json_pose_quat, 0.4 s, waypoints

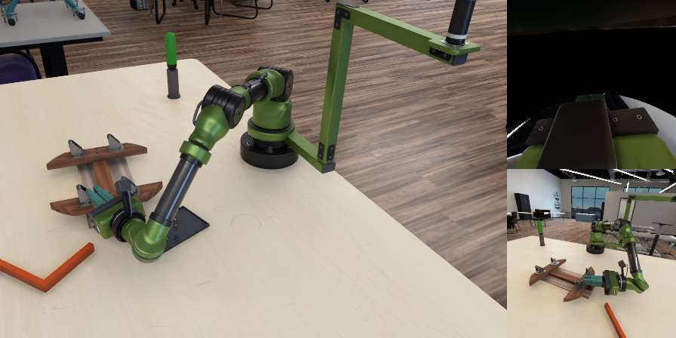R 502 94 72, 26 -97 -1, 96 26 -12, 6. Camera 602 977 674, -42 -74 -54, -88 47 3
{"arm": {"position": [0.502, 0.094, 0.072], "rotation": [0.531, 0.399, 0.588, -0.461], "gripper": 0.006}}

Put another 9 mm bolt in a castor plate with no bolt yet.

{"arm": {"position": [0.502, 0.095, 0.067], "gripper": 0.000}}
